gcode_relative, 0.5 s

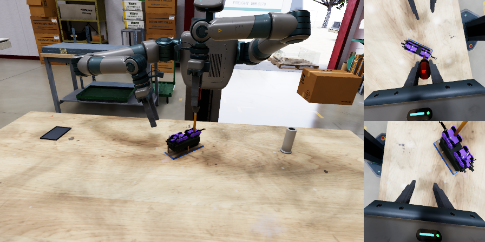R 461 -233 80, 0 28 -96, 100 1 0, 60. L 535 -55 212, 0 0 -100, -97 24 0, 30. Base. Camera 1369 -67 527, -90 -4 -44, -7 100 4

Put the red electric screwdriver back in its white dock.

T2 G91 G1 X0.9 Y0.8 Z7.1 A0.0 B0.0 C0.0 S20.3
